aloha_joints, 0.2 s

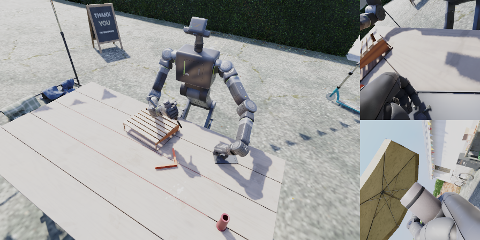R joints 38 7 -33 82 138 -41 8, 492 90 326, -42 75 51, 90 42 11, 0, tips 36 63 103, 20 35 72, 5 33 72, -9 29 68, -21 28 67. L joints 59 44 -54 47 101 -101 -119, 470 380 10, -2 -5 -100, 44 90 -6, 4, tips 17 -33 106, 18 -61 108, 6 -43 74, -10 -41 66, -21 -39 59. Torso joints 270. Base. Camera 1292 431 948, -70 -29 -65, -42 90 5
[1.029, 0.773, -0.949, 0.814, 1.758, -1.759, -2.077, 0.05, 0.017, -0.033, 0.106, 0.018, -0.061, 0.108, 0.006, -0.043, 0.074, -0.010, -0.041, 0.066, -0.021, -0.039, 0.059, 0.665, 0.116, -0.583, 1.430, 2.412, -0.710, 0.141, 0.00, 0.036, 0.063, 0.103, 0.020, 0.035, 0.072, 0.005, 0.033, 0.072, -0.009, 0.029, 0.068, -0.021, 0.028, 0.067, 0.270, 0.000, 0.000, 0.000]

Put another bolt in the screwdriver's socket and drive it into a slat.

[1.026, 0.762, -0.954, 0.788, 1.749, -1.758, -2.107, 0.04, 0.017, -0.033, 0.106, 0.018, -0.061, 0.107, 0.006, -0.044, 0.074, -0.010, -0.041, 0.065, -0.022, -0.039, 0.059, 0.668, 0.119, -0.586, 1.432, 2.409, -0.708, 0.144, 0.00, 0.035, 0.066, 0.101, 0.022, 0.045, 0.055, 0.005, 0.042, 0.057, -0.010, 0.043, 0.051, -0.022, 0.039, 0.047, 0.270, 0.000, 0.000, 0.000]
